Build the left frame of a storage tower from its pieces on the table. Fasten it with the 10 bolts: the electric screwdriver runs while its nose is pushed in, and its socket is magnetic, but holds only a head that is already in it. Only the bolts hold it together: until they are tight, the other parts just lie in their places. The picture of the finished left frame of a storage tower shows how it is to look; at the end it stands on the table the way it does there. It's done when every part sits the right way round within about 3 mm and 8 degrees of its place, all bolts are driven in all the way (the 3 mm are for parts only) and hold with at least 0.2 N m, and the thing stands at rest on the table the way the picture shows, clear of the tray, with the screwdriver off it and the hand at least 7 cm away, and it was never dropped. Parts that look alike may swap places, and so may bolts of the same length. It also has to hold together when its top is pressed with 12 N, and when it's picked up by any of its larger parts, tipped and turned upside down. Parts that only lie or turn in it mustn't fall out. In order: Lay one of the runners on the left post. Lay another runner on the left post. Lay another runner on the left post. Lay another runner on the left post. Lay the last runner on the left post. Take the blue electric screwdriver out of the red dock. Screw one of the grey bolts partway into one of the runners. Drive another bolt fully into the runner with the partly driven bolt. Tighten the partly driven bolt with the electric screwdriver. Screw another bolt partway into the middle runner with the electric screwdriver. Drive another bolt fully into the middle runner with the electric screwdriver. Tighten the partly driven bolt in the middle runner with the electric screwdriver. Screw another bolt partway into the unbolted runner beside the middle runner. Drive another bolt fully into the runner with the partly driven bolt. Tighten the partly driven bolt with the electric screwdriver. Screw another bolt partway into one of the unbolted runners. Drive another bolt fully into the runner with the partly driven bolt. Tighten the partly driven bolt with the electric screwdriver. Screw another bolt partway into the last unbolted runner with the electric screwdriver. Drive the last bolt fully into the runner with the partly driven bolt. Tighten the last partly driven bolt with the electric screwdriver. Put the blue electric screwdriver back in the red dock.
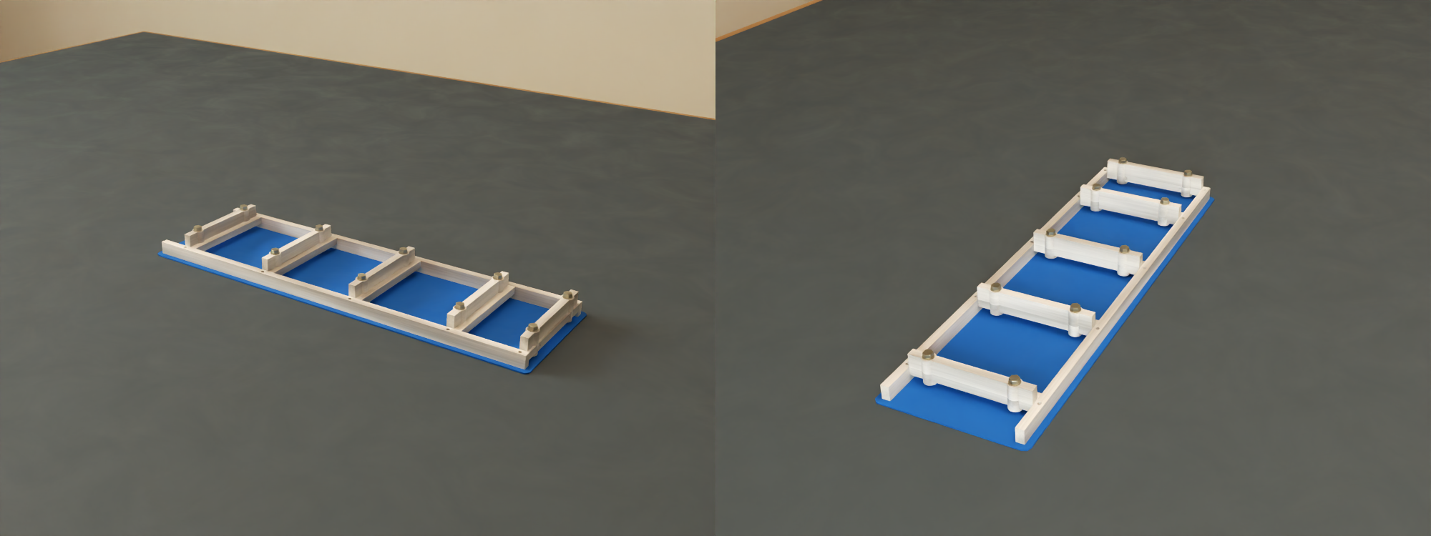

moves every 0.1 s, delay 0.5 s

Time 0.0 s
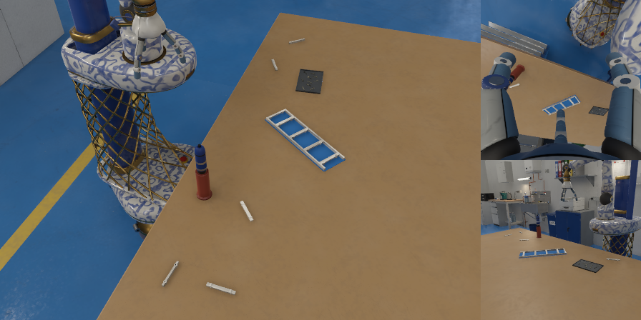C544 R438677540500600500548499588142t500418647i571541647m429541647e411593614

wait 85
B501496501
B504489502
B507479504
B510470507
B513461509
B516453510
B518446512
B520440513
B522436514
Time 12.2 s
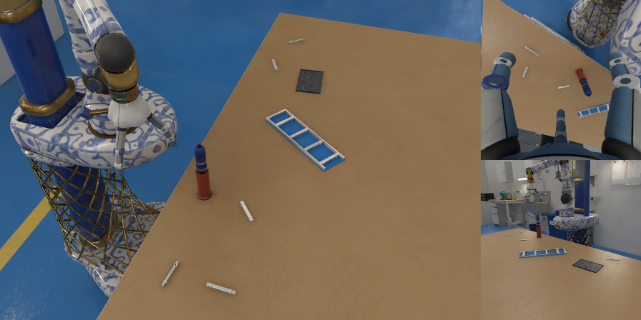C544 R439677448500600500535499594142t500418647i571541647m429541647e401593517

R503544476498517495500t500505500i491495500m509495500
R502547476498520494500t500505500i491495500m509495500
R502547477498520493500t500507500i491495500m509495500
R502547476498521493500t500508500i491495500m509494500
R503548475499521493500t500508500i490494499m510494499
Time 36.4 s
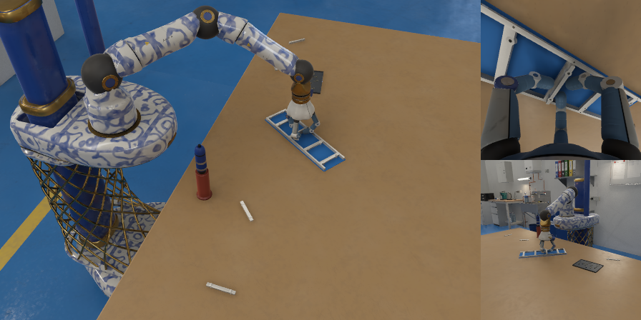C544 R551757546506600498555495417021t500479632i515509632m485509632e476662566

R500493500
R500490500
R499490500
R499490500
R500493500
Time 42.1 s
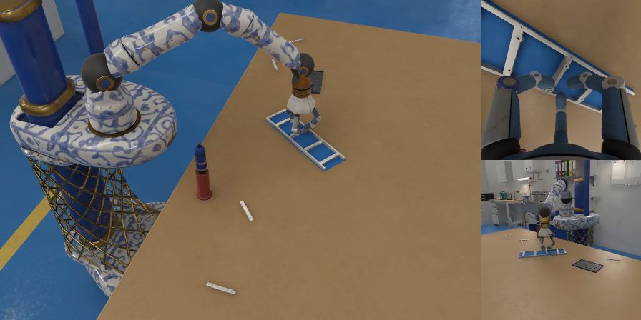C544 R551752546506600498555495417021t500481632i516509632m484510633e479646547

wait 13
Rt500499500i501501500m499501500
R498498497t500493500i506503500m494503500
R496495492499501500500t500498500i503501500m497501500
R491490484499502501500t500495500i505502500m495502500
R486486476498502501500t500494500i506504500m494503500
R483486466498503501500
R480488460498504502500
R478492456497504502500
R477496454497504502500
R477499453497504502500
R477500453497504502500
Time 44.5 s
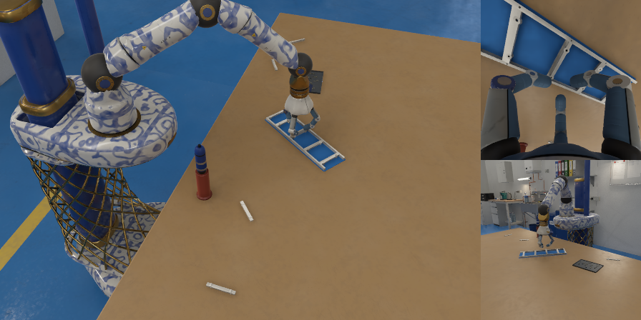C544 R549749542505600496554494416032t500476632i521512632m479512633e477641545

R476500453497504502500
R476499454497504502500
R476499454497504502500
R476499454497504501500
R475499453497504501500
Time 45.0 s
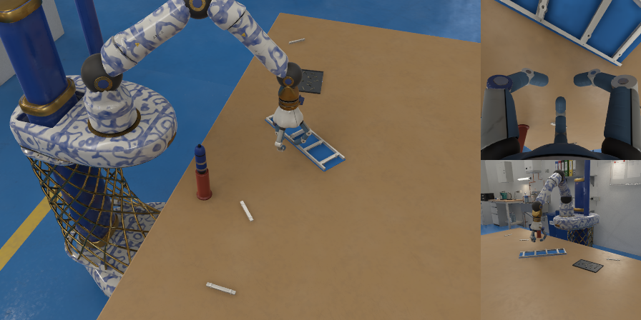C544 R536745518503600492548491413042t500471632i526515633m475514633e474631538

R475499452496504501500
R476500453496504502500
R477501454497504502500
R477501454497504501500
R477499454497504501500
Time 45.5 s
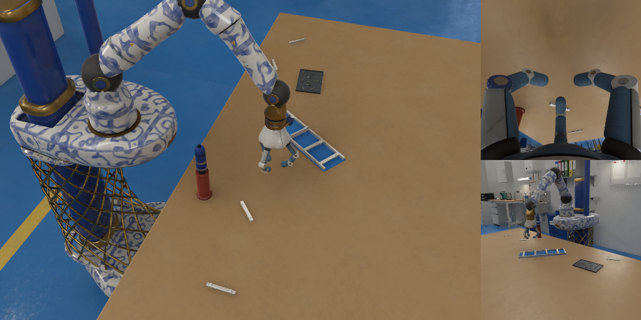C544 R523745494499599487542488410042t500471632i526515633m474514633e471626528

R476499454497504501500
R476500453497504501500
R476501453496504501500
R476501453496504501500
R477500453497504501500
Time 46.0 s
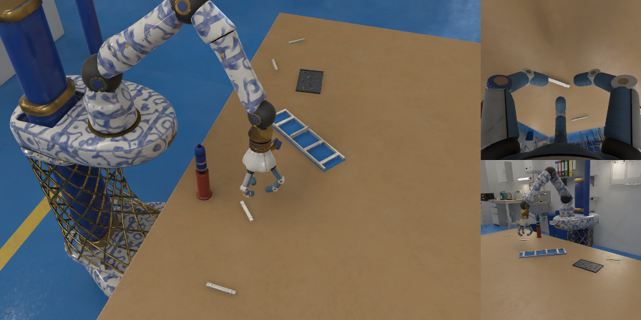C544 R510745470496598482535484408042t500471632i526515633m474514633e470624517

R478499452497504500500
R477499453496504500500
R476500454496504500500
R476502455496504501500
R476506456497504501500
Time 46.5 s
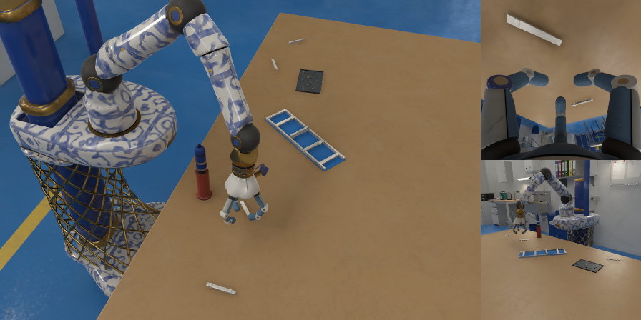C544 R497745446493597477529480407042t500471632i526515633m474514633e469625505

R479510460497503500500
R482512464497503500500
R487511472497502500500
R492509482498501500500
R496505491
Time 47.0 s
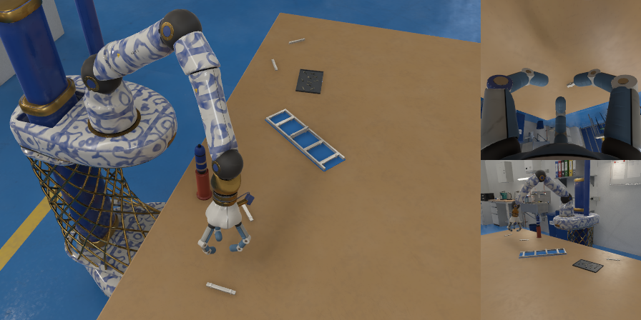C544 R484745421490595472522475406042t500471632i526515633m474514633e466629492

hold
hold
hold
hold
hold
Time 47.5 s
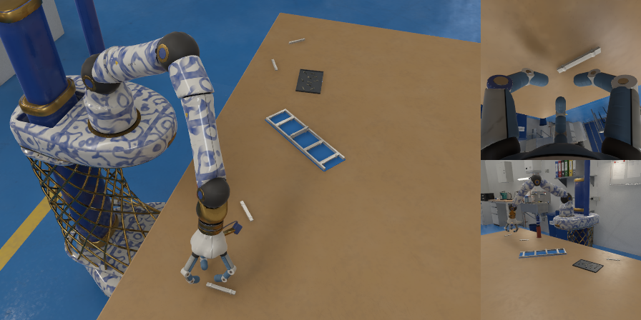C544 R475751405488594469518471406042t500471632i526515633m474514633e465636481

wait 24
R501500500501499500500
R503501499503497500500
R505501498506492501500
R508502497510486501500
R511503497513481500500
R514504496516478499500
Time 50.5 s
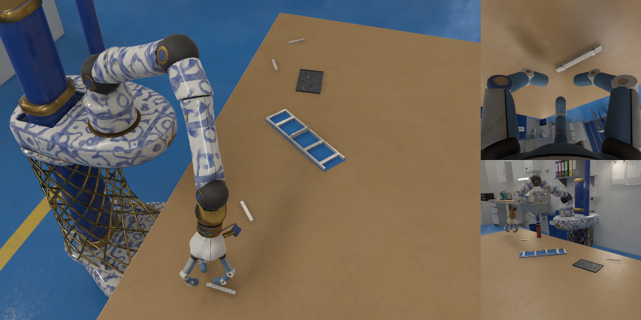C544 R475751404488594469518471406042t500471632i526515633m474514633e465637480

R515505496516478498500
R513506496514480497500
R509508497510484497500
R506509498506490498500
R503510499503495498500
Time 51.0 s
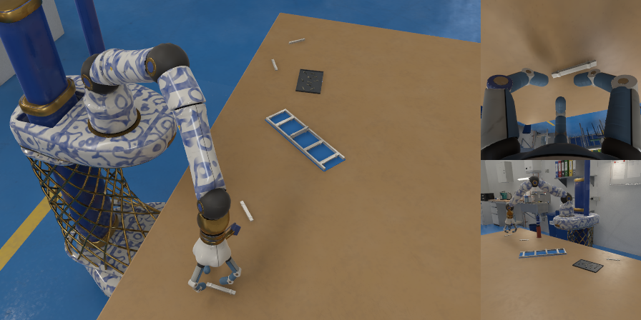C544 R479752403493598482539486409043t500471632i526515633m474514633e459638473

R501510500502498499500
R500508500
R500505500
R500502500
hold
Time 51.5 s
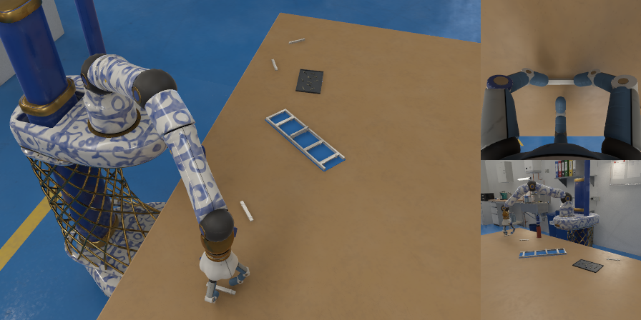C544 R484756402499600499563500422043t500471632i526515633m474514633e452647461

hold
hold
hold
R500500500
hold
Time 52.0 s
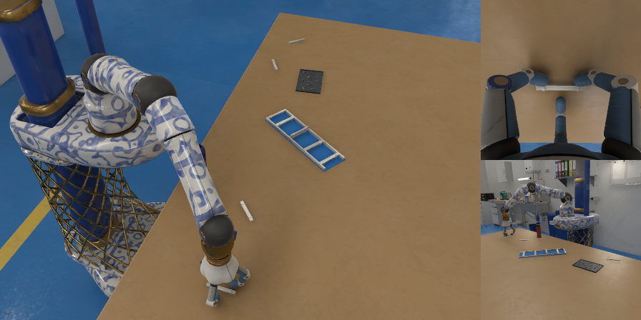C544 R484759402500600501564501423043t500471632i526515633m474514633e452650459

R500501500
hold
R499501500
R499501500
R500501500
hold
R500501500m500501500
R500502500
R500500500
hold
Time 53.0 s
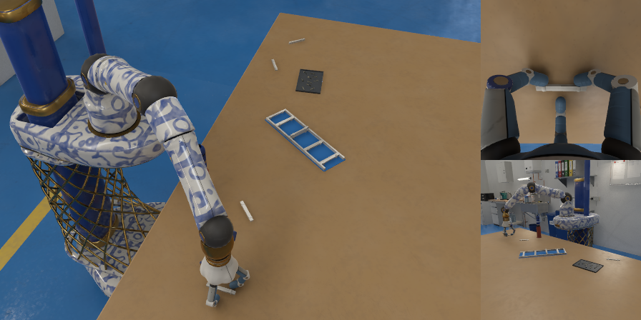C544 R484760402500600500564500423043t500471632i526515633m474514633e452650459

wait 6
Rm499500501
hold
hold
R499500498
R498500496
R497500493500500499500
R497497491
R497495490
R497493490
R497493491
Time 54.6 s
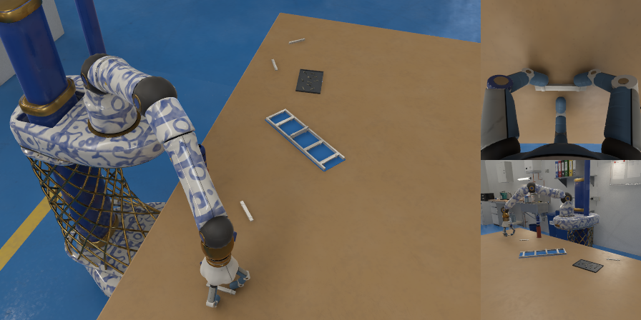C544 R484760402500600500564500423043t500471632i526515632m475515633e452650459

R497492493m500500499
R499492496500505500500
R500493500500516500500
R501494502500525500500
R501494503500529500500
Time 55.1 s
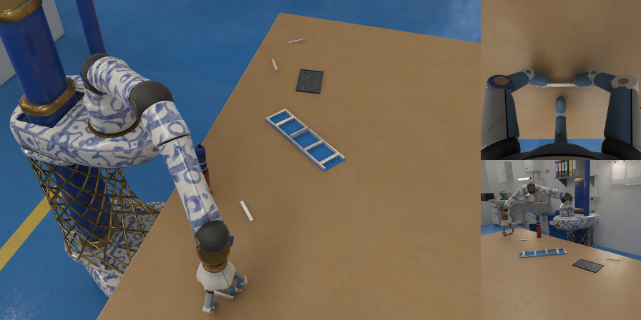C544 R482758397501600500564500423043t500471632i526515632m474515633e450652457

R500494503500529500500
R501495504500529500500
R501494503500529501500
R501494502500528501500
R501494502500528500500
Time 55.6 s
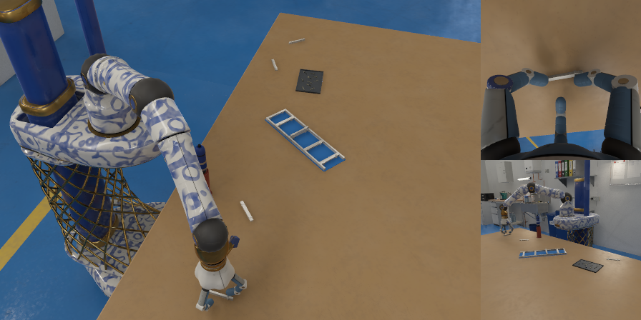C544 R482754396501600500543500409043t500471632i526515632m474515632e450650458

R501494503500529500500
R501495503500524500500
R500497501500512500500
hold
hold
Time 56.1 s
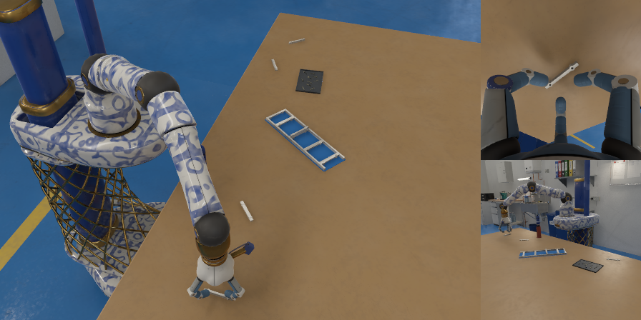C544 R483752397500600500497500400043t500471632i526515632m474515632e454648461

hold
R500500501500500500500
hold
R500500500
hold
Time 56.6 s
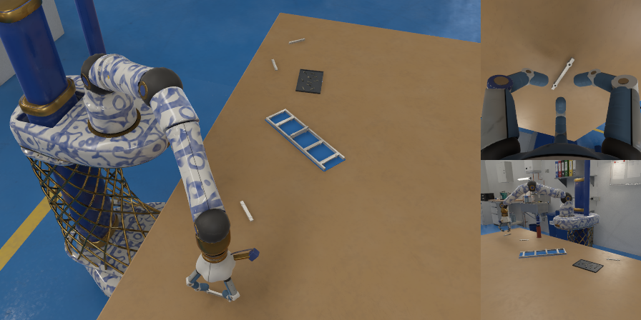C544 R483750398500600500465500406043t500471632i526515632m474515632e455647463

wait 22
R500501500
R499503500
R499505499
R499507499
R499508499
R499508499
R499509499
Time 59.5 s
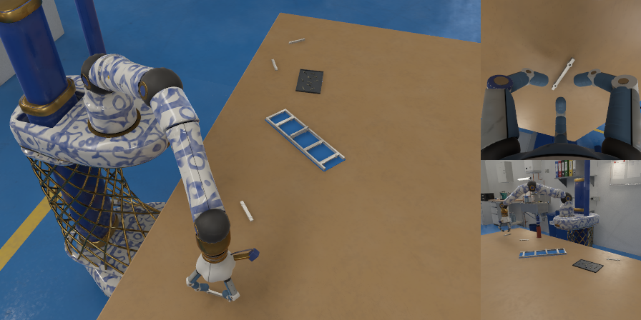C544 R483750398500600500465500406043t500471632i526515632m474515632e455647463

R500510500
R500511500
R500510499
R500509499
R500507500
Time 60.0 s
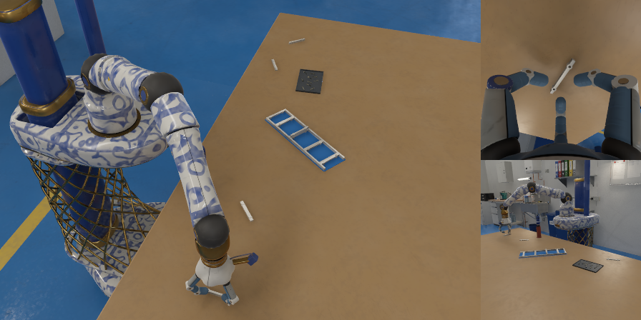C544 R483754398500600500465500406043t500471632i526515632m474515632e455650462

R500504500
R500502500
hold
hold
Ri500500501m500500501
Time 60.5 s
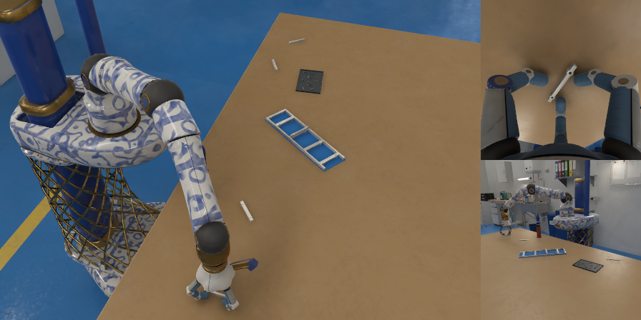C544 R483759397500600500465500406043t500471632i526515632m474515632e456653461

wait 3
Rm500501501
hold
hold
R500501501
R501501503i501499501
R502500506
R503499509
R504497510
R503495510m500499500
R502495507i499500499
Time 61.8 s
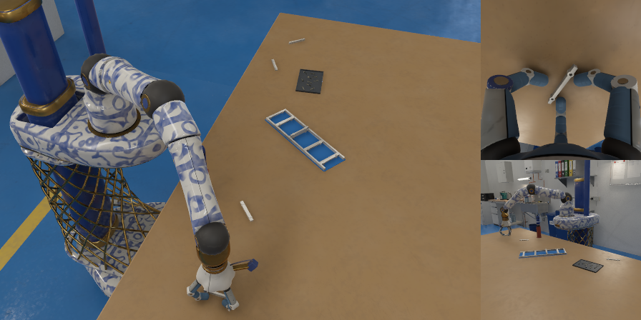C544 R483760398500600500465500406043t500471632i525515633m475515633e456654461

R500498502
R499502497i499501499
R498505496
R499506498
R501503504
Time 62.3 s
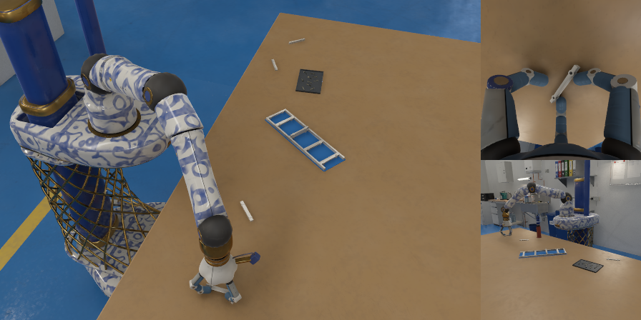C544 R484758402500600500465500406043t500471632i526514633m474515633e457651463

R503501508
R504501510
R504500510
R504498511
R503496511
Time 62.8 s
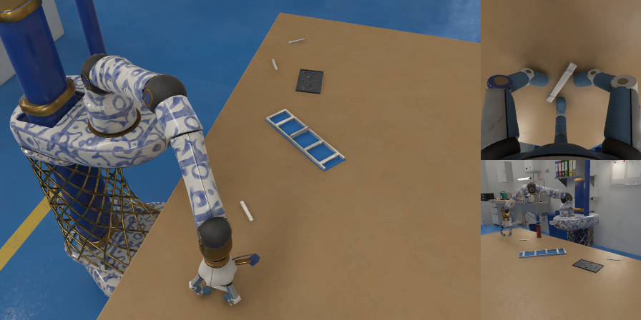C544 R484760401500600500465500406042t500471632i525515632m474515633e457652463

R503494510
R503493510
R502492507
R501491504
R500489500
